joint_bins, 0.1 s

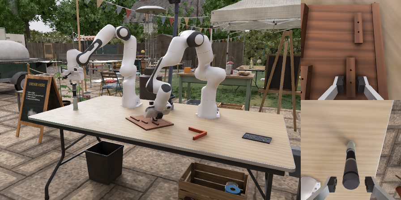R joints -76 -5 28 140 3 44 -50, 379 -707 231, 0 0 -100, 0 -100 0, 52. L joints 26 24 15 141 65 26 35, 372 51 26, -26 -41 -87, -84 54 0, 26. Camera 1811 738 511, -87 -44 -21, -45 89 0

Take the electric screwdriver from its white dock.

128 131 128 129 126 125 129 167 128 119 126 133 121 131 132 82
